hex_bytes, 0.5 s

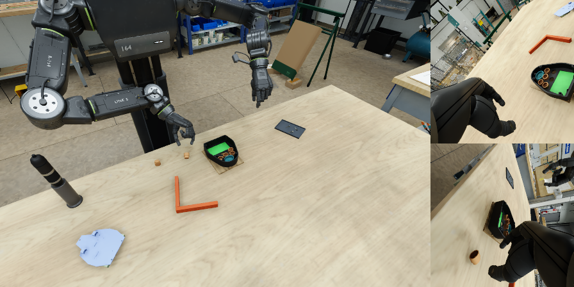R -118 547 569, 6 87 -50, 99 0 11, 21, tips 12 16 105, 13 63 105, 5 36 62, -9 34 56, -18 32 50. L 145 435 667, 0 100 1, -16 -1 99, 18, tips 13 -18 104, 12 -61 105, 5 -37 62, -8 -34 56, -18 -33 50. Base. Camera 617, -1 70 72, 100 1 0

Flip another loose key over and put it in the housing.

8C57D69577F58027E7BD3800800800800800800800800800800800800800800800800800800800800800C78800800800800800800800800800800800800800800800800800800
